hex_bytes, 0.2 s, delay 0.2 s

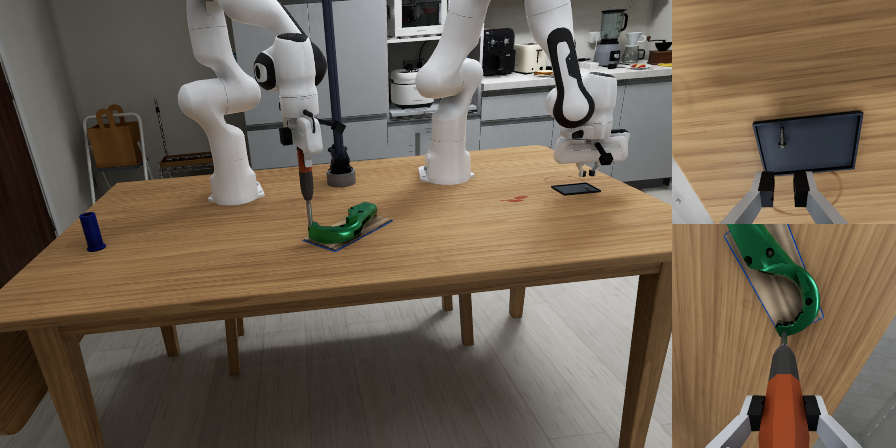R -96 303 1148, 1 100 0, 34 0 -94, 30. L 725 464 1394, -1 100 0, -100 -1 3, 16. Camera 519, -3 38 92, 100 7 0

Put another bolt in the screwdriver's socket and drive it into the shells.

7F97F4811800800800FFF800800800800800800CD7
